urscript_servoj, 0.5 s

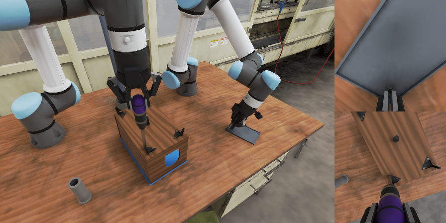R joints 25 7 81 88 90 45, 495 -69 1122, 0 0 -100, 34 94 0, 34. L joints -22 13 125 122 79 -145, 488 399 794, -17 -28 -95, 85 -53 0, 2. Camera 861 -183 1394, -67 38 -64, 50 87 -2
servoj([0.4350, 0.1176, 1.4109, 1.5295, 1.5668, 0.7871]) # right
rq_move(155) # right
servoj([-0.3847, 0.2199, 2.1843, 2.1332, 1.3791, -2.5354]) # left
rq_move(249) # left

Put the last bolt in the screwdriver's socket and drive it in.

servoj([0.4349, 0.1153, 1.4221, 1.5415, 1.5666, 0.7869]) # right
rq_move(184) # right
rq_move(228) # left
